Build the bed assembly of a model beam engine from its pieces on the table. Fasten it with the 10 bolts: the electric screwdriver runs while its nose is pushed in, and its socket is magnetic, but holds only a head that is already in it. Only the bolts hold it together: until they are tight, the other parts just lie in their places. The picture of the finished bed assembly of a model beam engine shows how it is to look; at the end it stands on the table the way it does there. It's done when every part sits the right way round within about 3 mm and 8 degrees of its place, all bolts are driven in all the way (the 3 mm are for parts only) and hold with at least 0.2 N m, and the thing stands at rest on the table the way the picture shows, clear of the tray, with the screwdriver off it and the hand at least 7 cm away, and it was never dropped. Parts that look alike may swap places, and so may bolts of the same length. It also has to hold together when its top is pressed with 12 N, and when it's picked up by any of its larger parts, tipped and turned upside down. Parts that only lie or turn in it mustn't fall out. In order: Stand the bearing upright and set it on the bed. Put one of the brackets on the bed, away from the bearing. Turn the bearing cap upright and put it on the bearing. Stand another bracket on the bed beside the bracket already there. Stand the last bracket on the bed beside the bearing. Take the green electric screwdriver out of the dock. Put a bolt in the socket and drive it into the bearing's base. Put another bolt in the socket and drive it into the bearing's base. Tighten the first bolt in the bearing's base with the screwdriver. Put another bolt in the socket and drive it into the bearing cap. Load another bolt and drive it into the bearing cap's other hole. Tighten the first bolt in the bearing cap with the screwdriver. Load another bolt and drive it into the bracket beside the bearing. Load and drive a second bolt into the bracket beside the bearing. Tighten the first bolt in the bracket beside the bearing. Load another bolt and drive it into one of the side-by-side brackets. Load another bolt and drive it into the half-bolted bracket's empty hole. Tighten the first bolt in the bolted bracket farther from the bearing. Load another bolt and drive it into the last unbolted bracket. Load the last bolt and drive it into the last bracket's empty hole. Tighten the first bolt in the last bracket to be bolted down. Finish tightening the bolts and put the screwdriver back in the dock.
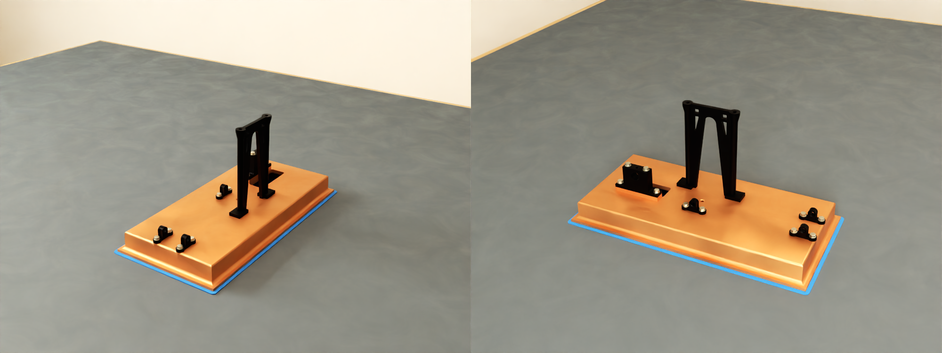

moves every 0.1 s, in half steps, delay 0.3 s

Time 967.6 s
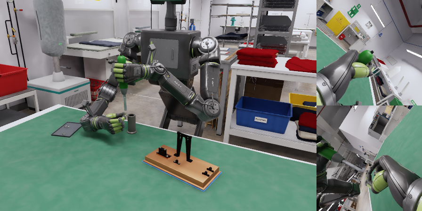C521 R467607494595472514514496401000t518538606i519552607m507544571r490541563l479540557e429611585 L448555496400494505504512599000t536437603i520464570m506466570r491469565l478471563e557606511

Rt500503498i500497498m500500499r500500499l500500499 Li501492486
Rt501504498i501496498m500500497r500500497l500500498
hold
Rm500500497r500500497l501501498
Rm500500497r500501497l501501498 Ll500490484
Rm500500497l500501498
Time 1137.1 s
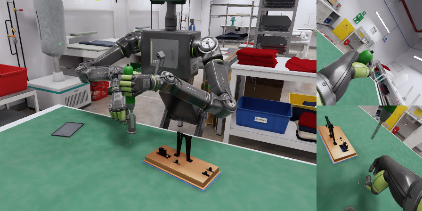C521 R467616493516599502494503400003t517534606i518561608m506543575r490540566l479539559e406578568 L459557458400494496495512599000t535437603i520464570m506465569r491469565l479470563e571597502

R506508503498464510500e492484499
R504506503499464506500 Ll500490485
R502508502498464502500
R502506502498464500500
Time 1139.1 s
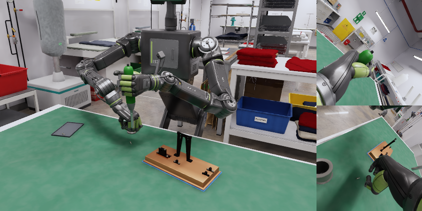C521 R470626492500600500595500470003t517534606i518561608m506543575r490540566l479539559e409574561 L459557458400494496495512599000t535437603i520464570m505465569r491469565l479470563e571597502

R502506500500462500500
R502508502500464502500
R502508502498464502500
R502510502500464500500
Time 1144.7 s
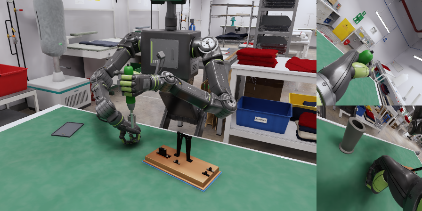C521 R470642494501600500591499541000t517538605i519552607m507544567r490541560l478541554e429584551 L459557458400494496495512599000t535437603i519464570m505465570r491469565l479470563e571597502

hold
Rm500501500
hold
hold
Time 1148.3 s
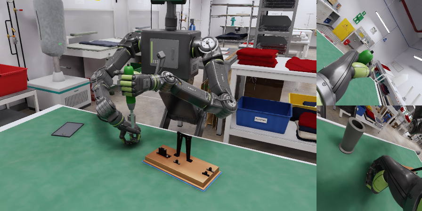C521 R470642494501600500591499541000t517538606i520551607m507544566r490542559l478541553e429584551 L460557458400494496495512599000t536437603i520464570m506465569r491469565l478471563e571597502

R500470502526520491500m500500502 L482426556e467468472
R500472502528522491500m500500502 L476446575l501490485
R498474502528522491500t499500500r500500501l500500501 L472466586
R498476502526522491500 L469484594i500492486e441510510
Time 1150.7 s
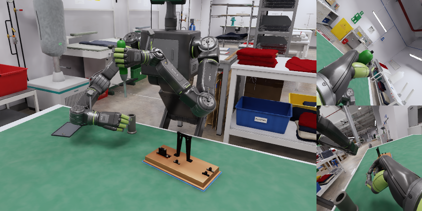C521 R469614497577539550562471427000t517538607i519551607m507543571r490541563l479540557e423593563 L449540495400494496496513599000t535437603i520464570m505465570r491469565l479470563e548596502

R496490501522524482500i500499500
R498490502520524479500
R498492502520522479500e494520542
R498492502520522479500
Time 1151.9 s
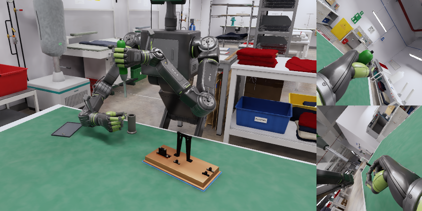C521 R467607495598484512511495401000t517538606i519551608m507543571r490541563l479540557e422608588 L448540495400494496496513599000t535437603i520464570m505465569r491469565l479470563e549596502

hold
hold
hold
Lr499488488
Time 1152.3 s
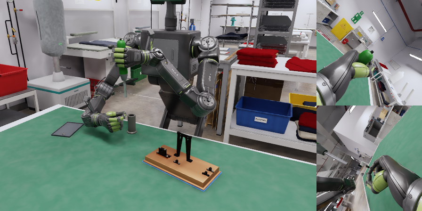C521 R467607495597477505505500400000t517538606i519551608m507543571r490541563l479540557e423610591 L448540495400494496496513599000t535437603i520464570m505465569r491469565l479470563e549596502

hold
hold
hold
hold
hold
hold
Ll499490486
Lm500488490
Lr498487489
hold
hold
Ll500490485
hold
hold
hold
Lm500489489
hold
hold
Lr499488488
Ll501490485
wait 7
R502498502500506500500 L502502500498494498500l500491484
R502498502500512500500 L505512497498484498500i502493486
R502498502500516500500 L503524492500476500500
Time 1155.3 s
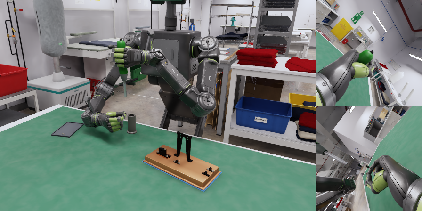C521 R467607495597477505506500400000t517538606i519551608m507543571r490541563l479540557e423610591 L448540495400494496496513599000t535437603i520464570m506465569r491469565l479470563e549596502

R502498502500516500500 L502530488500470500500
R502498502500510500500 L503532486500466498500e470518529
R502498502500504500500 L503532486500464498500i501492486l500490485
L504530491500472500500r498487489
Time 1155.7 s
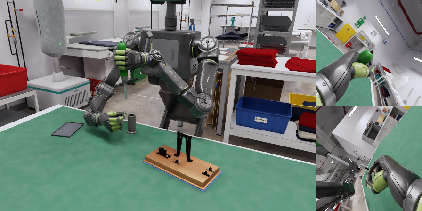C521 R467607494597477498498500400000t517538606i519551608m507543571r490541563l479540557e424611595 L449543493401494486485513598000t536437603i520464570m506466569r491469565l478471563e546599505

Rt500501500 L503526494500486500500m499488490
L504518499500494498500
L504512501
L502506502
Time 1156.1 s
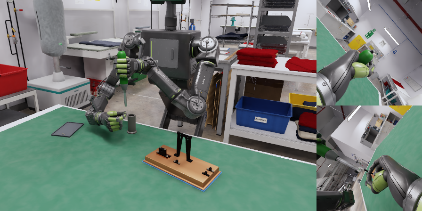C521 R467607495597477493493500400000t517538606i519551608m507543571r490541563l479540557e424612597 L449551489408494462461513591000t536437603i520464570m506466569r491469565l478471563e541604513

Li501492486
hold
hold
hold
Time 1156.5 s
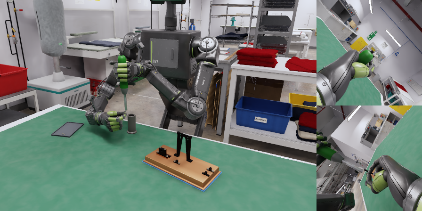C521 R467607495597477493493500400000t517538606i519551608m507543571r490541563l479540557e424612597 L449554489409494460460513590000t536437603i520464570m505465569r491469565l478471563e542605514

Rt501503499i501497498m500500499l500500499 L504496501i500492486r499487489
Rt501504498i501496497m500500497r500500497l500500498
hold
Rt500504498m500500497l501501498
Rm500500497r499500497l501501498 Lm500488489
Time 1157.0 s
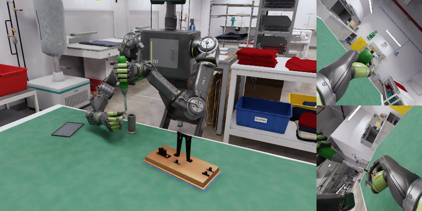C521 R467607495597477493493500400000t518538606i520551608m507543571r490541563l479540557e424612597 L449554489409495460460513591000t536437603i520464570m505465569r491469565l478470563e542605514

Rm500500497l500501498
Rr500501498l500500498
Rm500501498r500501498l500501498
hold
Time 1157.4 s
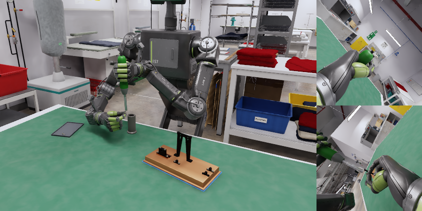C521 R467607495597477493493500400000t518539606i520551608m507543567r490541559l479541554e424612597 L449554489408495460460513591000t535437603i520464570m505465569r491469565l478470563e542605514

Rr500501499
Rm500501499 Li501492486
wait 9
Ll500490486
hold
hold
hold
hold
hold
hold
hold
R504494501
R504492499500498500500 Lr498488488l501490485
R504492499500496500500 Lm500488490
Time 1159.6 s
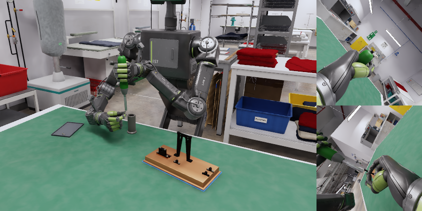C521 R467607495597477493493500400000t518539606i520551608m507545563r490542557l479542552e424612597 L449554489408495460460513591000t535437603i520464570m505465569r491469565l478470563e542605514

R506492499
Ll500490485
hold
hold
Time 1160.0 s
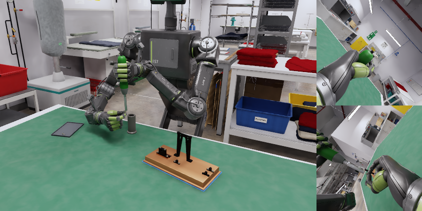C521 R467606494597477495495500400000t518539606i520551608m507545563r490542557l479542552e424611596 L449554488408495460460513591000t535437603i520464570m506465570r491469565l479470563e542605514

Li501493485
hold
hold
hold
hold
Lm500489489
Lr499487489
hold
hold
Ll500491485
hold
Li501492486
hold
hold
Lm499488490
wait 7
R502496500498498500500
R502492500496498499500
R502492500
R504492501 Lm500489489
R502492500
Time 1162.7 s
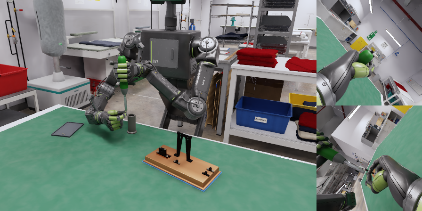C521 R467605494597477496496499400000t518539606i520551608m507545563r490542557l479542552e424611595 L449554489408495460460513591000t535437603i520464570m505465570r491469565l478470563e542605514

R502492502
R502494502
R502496502
hold
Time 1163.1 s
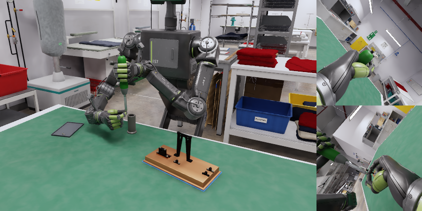C521 R468604494597476496496498400000t518539606i520551608m507545563r490542557l479542552e424611595 L449554489408495460460513591000t535437603i520464570m505466569r491469565l478470563e542605514

hold
hold
R502500502
R502504502
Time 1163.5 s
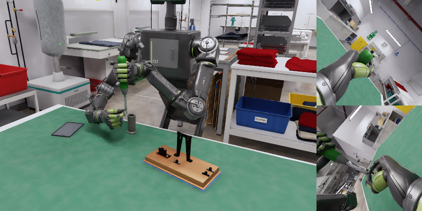C521 R467603494597476496496498400000t518539606i520551608m507545563r490542557l479542552e424611595 L449554489409495460460513591000t535437603i520464570m505466569r491469565l478470563e542605514

R502508502i501495497
R502508500
R502506500 Lm500488490
R502504502
hold
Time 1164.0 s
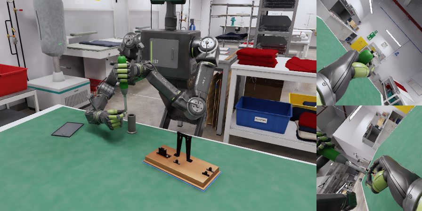C521 R467605494597477496496498400000t518539606i520551608m507545563r490542557l479542552e424611595 L449555489409494460460513591000t535437603i520464570m505466569r491469565l478470563e542605514

hold
Ri500496498 L502496502500500498500r498488488
Le499494492
hold
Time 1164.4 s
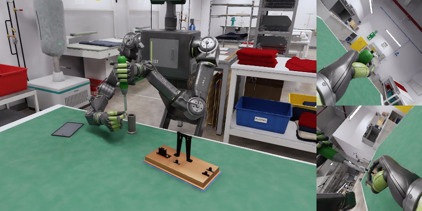C521 R467606494597477496496499400000t517539606i520551607m507545563r490542557l479542552e425612595 L449554489409494460460513591000t535437603i520464570m506465570r491469565l478470563e542605514

Rt501505498
R502496500
Rt501504498m500500501
Rl500500501
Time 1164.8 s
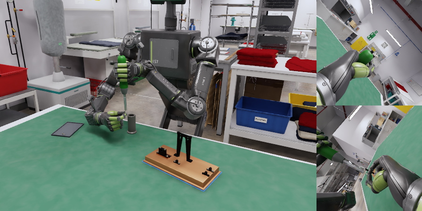C521 R467606494597477496496499400000t517539606i520550607m507545563r490542557l479542552e425612595 L449554489409494460459513590000t535437603i520464570m506465570r491469565l478470563e541605513

Rr500500501
hold
hold
L504498501i500492486r499487489
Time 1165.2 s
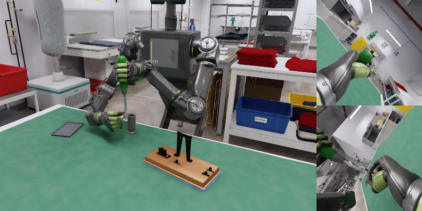C521 R467606494597476496496498400000t517540606i519550607m507545564r490542557l478542552e425612595 L449554489409495460459513591000t535437603i520464570m506465570r491469565l478470563e541605513

Rm500499501
Ll501490484
hold
Li501492486
Lm499489489
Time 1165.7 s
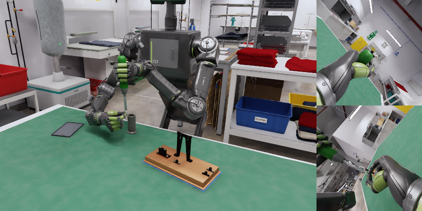C521 R467606494597476496496498400000t517540606i519550607m507544565r490542558l478542552e425612595 L449554489409495460459513591000t535437603i519464570m506465570r491469565l478470563e542605513

hold
Ll500490485
hold
hold
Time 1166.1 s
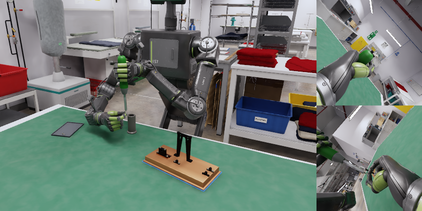C521 R467606494597476496496498400000t517540606i519550607m507544565r490542558l478542552e425612595 L449554489409495460459513591000t535437603i520464570m505466569r491469565l479470563e541605513

hold
hold
hold
hold
Lm500488490
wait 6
Ll499491485
hold
Lr498488489
hold
Ll500490485
hold
Ll501490485
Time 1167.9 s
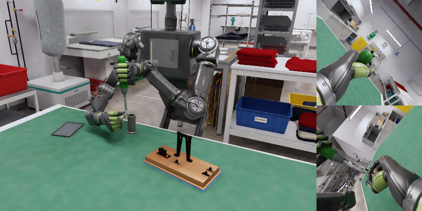C521 R467606494597476496496498400000t517540606i519550607m507544565r490542558l478542552e425612595 L449554489409495460459513591000t535437603i520464570m505465569r491469565l478471563e541605513

hold
Lm500489489
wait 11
Lr499487489
Lm499488490
hold
hold
hold
hold
hold
Lr499488488
Li501492487
hold
hold
Lm500488489
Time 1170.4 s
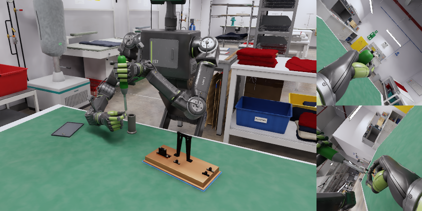C521 R467606494597476496496498400000t517540606i519550607m507544565r490542558l478542552e425612595 L449554489409495460459513591000t535437603i520464570m505465569r491469565l479470563e541605513

hold
Ll500490485
hold
hold
hold
Li501492486r498487489
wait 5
Rl501499500
Rt501500499i500501499m500500502r500499502l500500501
Rt501496500i499508500m500498504r500499505l501498505
Rt501493501i499511501m499500507r500499504l500499503
Rt501493501l500499502
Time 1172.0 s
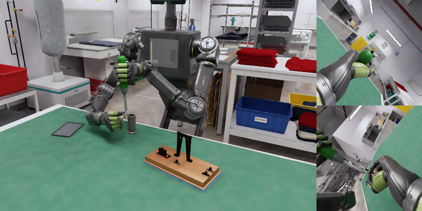C521 R467606494597476496496498400000t517540606i519550607m507544565r490542558l479541553e425612595 L449554489409495460459513591000t535437603i520464570m505465569r491469565l479470563e541605513

R502500502m500501504r500498503l500500502
Rt500499500m500500502
Rm500500502r500499503
R498502500r500501502l500499502
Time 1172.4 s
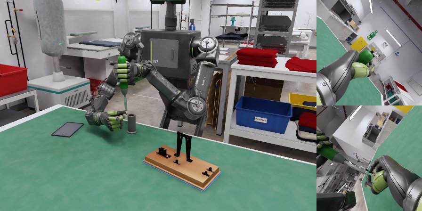C521 R467606494597476496496498400004t518533607i519560608m506544572r490541562l478540556e425612595 L449555489409495460460513591000t535437603i520464570m505465569r491469565l479470563e542605513

R486512499500498502500
R484520489501500506500
R499522459503504517500e493484462
R520520435507504526500 L507498497
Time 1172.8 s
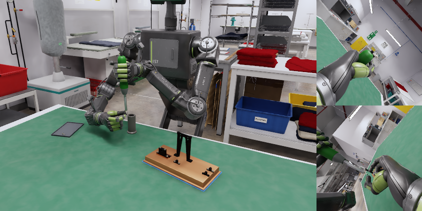C521 R467607494597477497496498400004t518533607i518561608m506544574r490540566l479539559e425612594 L450554489409495460460513591000t535437603i520464570m505465569r491469565l479470563e542605513

R534516425509504530500 L521500486
R542512424508506532500 L540504473500498500500
R544508427508508534500 L560512458500496500500e564502485
R542506426508508534500 L571518448500496498500m500488490
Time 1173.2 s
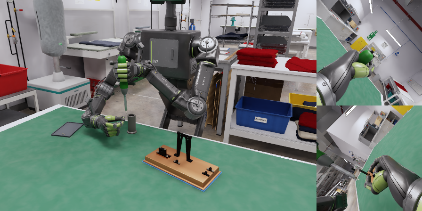C521 R466612486599488495495501400004t518533607i518561608m506544574r490540566l479539559e424609587 L450554488409495460460513590000t535437603i520464570m505465569r491469565l479470563e542605513

R543508422508506532500 L574520440500496498500l500490486e588494484
R541510422507506530500 L574520438
R537508432507506528500 L574520438500496500500e589486492
R530504447506506525500 L574520440
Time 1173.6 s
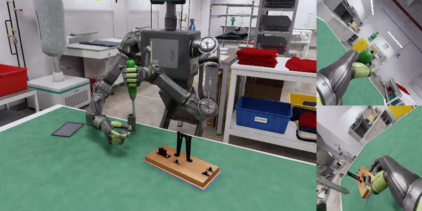C521 R476616466598515490489506401004t518533607i518561608m506544574r490540566l479539559e426599568 L463558477410495458457513589000t535437603i520464570m506465569r491469565l479470563e561605510

R519502461503504519500 L574520440500496498500
R513502476502504513500 L574520442500496498500e574488518
R506500491 L574520442500496498500r499488488e559504533
L574518442500496498500e545516545
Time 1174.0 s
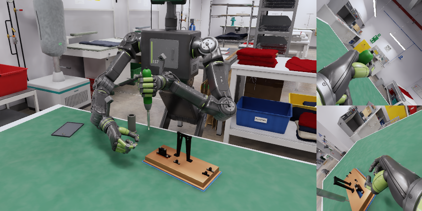C521 R483619452593534488484508402004t518533607i518561608m506544574r490540566l479539559e431591555 L479564463411494456455513588000t535437603i520464570m506465570r491469565l478470563e580602510

L574518440500494498500m500489489e533518545
R499496504500500500500 L576518441l499491485e530510538
L576518443500496500500e527506531
R500496502 L574518442500494500500e518508526
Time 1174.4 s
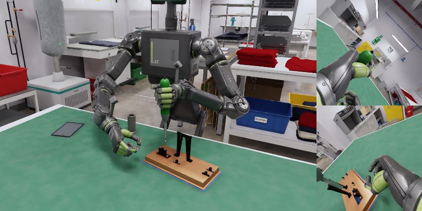C521 R484619449592538487482508402004t518533607i518561608m506544574r490540566l479539559e432590554 L496569448412494453453513587000t535437603i520464570m506465570r491469565l478470563e592605519

L569518444500494498500
L567518445m499488490l500490485e515496507
L562522450500496498500
L550528460l501490485e496508511
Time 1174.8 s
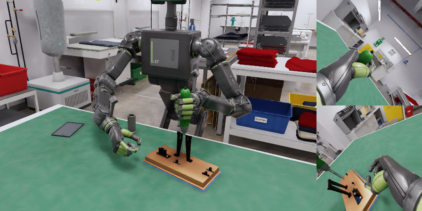C521 R484619449591538487482508402004t518533607i518561608m506544574r490540566l479539559e432590554 L511573436413493451450513586000t535437603i520464570m506466569r491469565l478471563e596606524

L528530481
L509524498502498500500
L499512504i500492486r499487489
L500500502500498498500
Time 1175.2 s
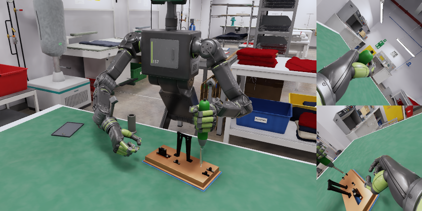C521 R484619449592538487482508402004t518533607i518561608m506544574r490540566l479539559e432590554 L524579424414494449448513585000t535437603i520464570m505465569r491469565l478470563e597607527

hold
hold
hold
L497496504r498487489
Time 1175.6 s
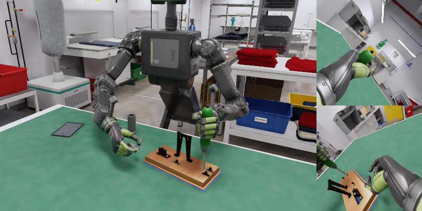C521 R484619449592538487482508402004t518533607i518561608m506544574r490540566l479539559e432590554 L525583423415493448447513584000t535437603i519464570m505465569r491469565l478470563e595609529

hold
Li501492486
hold
hold
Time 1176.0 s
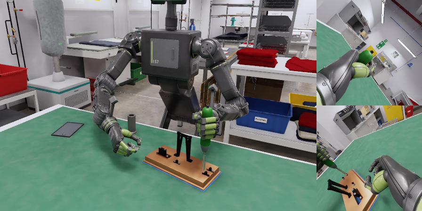C521 R484619449592538487482508402004t518533607i518561608m506544574r490540566l479539559e432590554 L525583423415493448447513584000t535437603i519464570m505465569r491469565l478470563e594609529

Lm500489489
hold
hold
hold
Lm500488490
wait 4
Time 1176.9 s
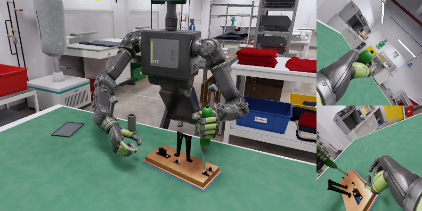C521 R484619449592538487482508402004t518533607i518561608m506544574r490540566l479539559e432590554 L525583423415493448447513584000t535437603i520464570m506465569r491469565l478470563e594609529

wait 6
L499496506
hold
L497500504
L497502504
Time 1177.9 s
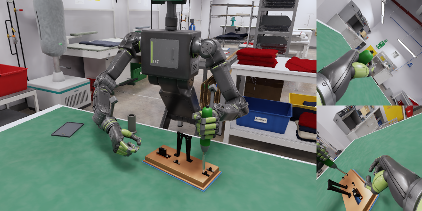C521 R484619449592538487482508402004t518533607i518561608m506544574r490540566l479539559e432590554 L525583423415493448447513584000t535437603i520464570m506465569r491469565l478470563e594609529

L499500504i501493486
hold
hold
hold
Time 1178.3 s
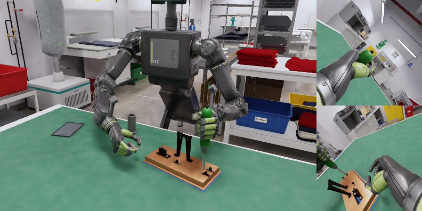C521 R484619449592538487482508402004t518533607i518561608m506544574r490540566l479539559e432590554 L525583424415493448447513584000t535437603i520464570m506465569r491469565l478470563e594610530

L500498502
L500496502
L500492502
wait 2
L499492504m499488490
